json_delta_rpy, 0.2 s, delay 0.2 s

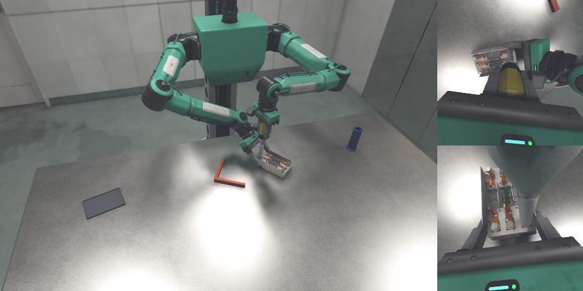R 561 20 27, 59 43 -68, 59 -81 0, 79. L 570 -2 181, 0 -1 -100, -96 -28 0, 33. Base. Camera 1457 -415 943, -74 19 -65, 25 97 -1

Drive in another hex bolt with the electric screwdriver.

{"right": {"grip": 0.63}, "left": {"grip": 0.00}}
